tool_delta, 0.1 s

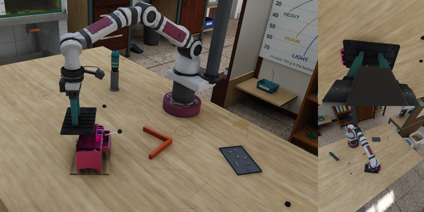R -220 560 877, 3 100 -1, -11 1 99, 44. Camera 699, 5 49 87, 100 -9 0

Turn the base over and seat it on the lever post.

R531515495500502501490
